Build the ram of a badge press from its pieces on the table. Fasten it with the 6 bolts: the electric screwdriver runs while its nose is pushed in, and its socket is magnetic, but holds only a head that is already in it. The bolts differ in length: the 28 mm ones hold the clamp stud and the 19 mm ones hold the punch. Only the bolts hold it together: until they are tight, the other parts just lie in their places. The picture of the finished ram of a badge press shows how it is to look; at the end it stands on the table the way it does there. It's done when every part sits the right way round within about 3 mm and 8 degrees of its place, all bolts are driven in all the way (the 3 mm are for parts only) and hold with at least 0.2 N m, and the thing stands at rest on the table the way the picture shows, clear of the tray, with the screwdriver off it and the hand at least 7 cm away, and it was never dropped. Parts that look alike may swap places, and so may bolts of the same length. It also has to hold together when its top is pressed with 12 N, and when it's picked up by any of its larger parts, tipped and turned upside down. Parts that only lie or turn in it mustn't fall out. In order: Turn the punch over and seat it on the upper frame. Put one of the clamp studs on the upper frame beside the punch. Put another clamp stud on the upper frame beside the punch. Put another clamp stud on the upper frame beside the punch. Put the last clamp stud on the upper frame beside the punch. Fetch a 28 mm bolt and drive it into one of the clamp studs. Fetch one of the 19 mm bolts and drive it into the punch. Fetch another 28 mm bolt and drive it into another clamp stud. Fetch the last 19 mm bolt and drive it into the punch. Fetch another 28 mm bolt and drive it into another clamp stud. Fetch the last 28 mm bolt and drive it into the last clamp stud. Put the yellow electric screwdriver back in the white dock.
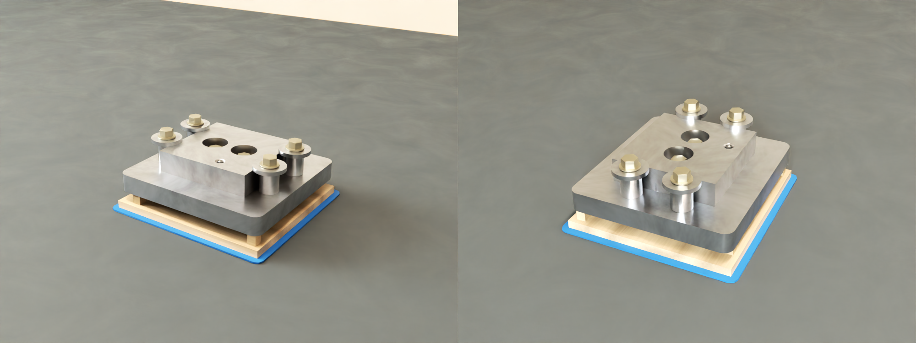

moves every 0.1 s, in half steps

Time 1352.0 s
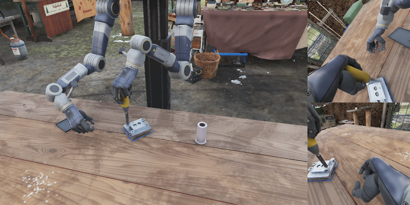C532 R427651442565574517525500403011t517529606i518566608m506544574r490540566l479539560e417608528 L465618446504600502571495570027t517476624i523433625m506434625r489457556l478458551e530612501

L502506502
R502496502
R502492502 L502506502
R500488504500504502500t500501500i500499500 L502508502t501469489
R493482511502510504500t500503499i500497499m500500498r500500498l500500499
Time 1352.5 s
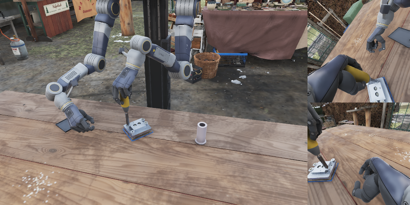C532 R428650442565575516524500403011t517529606i518565608m506544574r490540566l479539560e417609529 L465618446504600502571495570027t517476624i523433625m506434625r489457556l478458551e530612501

R486480522503520506500t501505498i501495498m500500497r500500497l500500497
R478484535505532509500t501506498i501494497m500500497r500500497l501500497
R473488545507540511500t500503499i500497499m500500497r500500497
R470492552508548513500t500503499i500497499m500500497r500500497l501501498 L502508502
R470496556510552515500t500503500i500497500m500500497r500500497l500500498
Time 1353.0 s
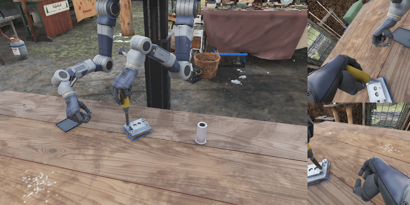C532 R421647451560580500492506401002t518535604i518560606m506544570r490540562l479540556e426617545 L465619446504600502571495570027t517476624i523433625m506434625r489457556l478458551e530612501

R470498556510552515500m500500497r500500497l500500498
R470500552510552515500t500497502i500502502m501500500r500500499l500500499
R470504552510552517500i499503502m500500507r500500505l500500505 L502508502
R470506554510550517500m500500507
R472508552510550515500r500501504
